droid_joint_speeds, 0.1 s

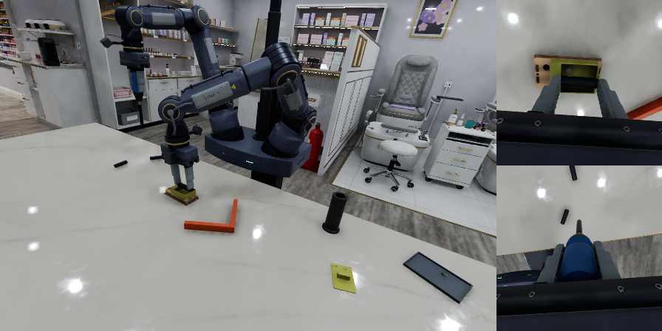R joints -12 5 -16 90 -19 84 2, 403 -320 1042, 0 0 -100, -6 -100 0, 37. L joints -10 58 24 76 -46 71 -133, 524 25 816, -2 10 -99, 6 99 10, 48. Torso joints 430. Base. Camera 978 500 1192, -79 -44 -43, -52 85 8

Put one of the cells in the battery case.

[0.00, 0.00, 0.00, 0.00, 0.00, 0.00, 0.00, 1.00, 0.11, -0.03, 0.07, 0.06, 0.06, -0.13, -0.06, 0.62, 0.000, 0.000, 0.000, 0.00]
